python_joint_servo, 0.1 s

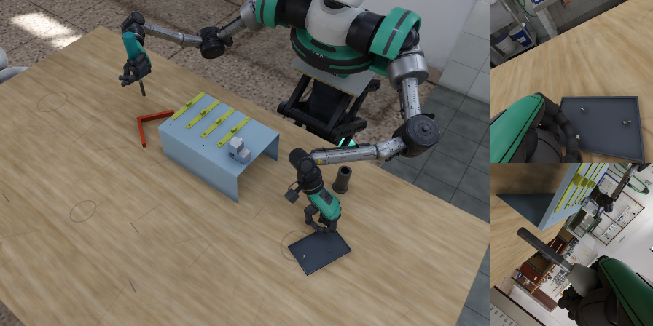R joints 41 40 16 91 96 -74 -138, 636 -371 256, 98 16 -11, -17 97 -14, 0, tips 15 52 120, 23 44 123, 5 36 118, -10 39 72, -22 37 69. L joints 78 40 -67 86 41 -113 138, 601 287 33, 19 -4 -98, 16 -98 7, 0, tips 19 -39 106, 19 -51 108, 7 -44 67, -10 -42 60, -22 -40 54. Torso joints 159. Base. Camera 1151 454 1013, -50 -38 -78, -60 80 -1
right.servo_j([0.715, 0.705, 0.282, 1.588, 1.678, -1.298, -2.416])
right.gripper.move(0.000)
right.move_thumb(0.015, 0.052, 0.120)
right.move_index(0.023, 0.044, 0.123)
right.move_middle(0.005, 0.036, 0.118)
right.move_ring(-0.010, 0.039, 0.072)
right.move_little(-0.022, 0.037, 0.069)
left.servo_j([1.370, 0.697, -1.177, 1.504, 0.710, -1.965, 2.400])
left.gripper.move(0.000)
left.move_thumb(0.019, -0.039, 0.106)
left.move_index(0.019, -0.051, 0.108)
left.move_middle(0.007, -0.044, 0.067)
left.move_ring(-0.010, -0.042, 0.060)
left.move_little(-0.022, -0.040, 0.054)
torso.move(0.159)
base.move(0.000, 0.000, 0.000)

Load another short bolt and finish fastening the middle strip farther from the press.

right.servo_j([0.718, 0.709, 0.279, 1.590, 1.677, -1.301, -2.406])
right.move_thumb(0.029, 0.074, 0.105)
right.move_index(0.013, 0.020, 0.108)
right.move_middle(0.004, 0.032, 0.114)
right.move_ring(-0.010, 0.040, 0.066)
right.move_little(-0.021, 0.039, 0.060)
left.servo_j([1.371, 0.731, -1.141, 1.557, 0.763, -1.939, 2.326])
left.move_thumb(0.019, -0.041, 0.105)
left.move_index(0.019, -0.049, 0.107)
left.move_little(-0.021, -0.040, 0.054)
